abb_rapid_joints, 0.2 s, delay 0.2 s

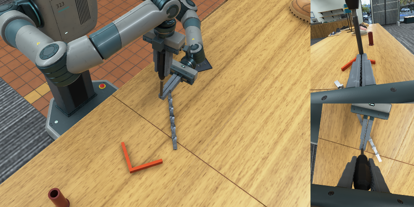R joints 102 13 -77 81 -80 107 -27, 625 -16 306, -1 -1 -100, 99 14 -1, 29. L joints 53 39 -63 98 -46 37 -72, 623 -6 152, 9 -99 -12, -100 -9 0, 2. Torso joints 613. Base. Camera 1058 -569 1020, -39 47 -79, 76 65 0
T_ROB_R: MoveAbsJ [102.3,13.4,-77.5,81.1,-80.2,107.0,-27.2], vmax, fine, tool0;
T_ROB_R: g_MoveTo 28.8;
T_ROB_L: MoveAbsJ [53.4,39.4,-62.9,97.7,-45.8,36.8,-71.7], vmax, fine, tool0;
T_ROB_L: g_MoveTo 1.6;
Set_torso [612.9];
Set_base [0.0,0.0,0.0];

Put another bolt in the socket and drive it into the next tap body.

T_ROB_R: MoveAbsJ [102.9,13.8,-78.6,82.1,-79.5,105.8,-5.1], vmax, fine, tool0;
T_ROB_R: g_MoveTo 19.5;
T_ROB_L: MoveAbsJ [53.2,39.3,-62.7,97.7,-45.7,36.8,-71.8], vmax, fine, tool0;
T_ROB_L: g_MoveTo 0.0;
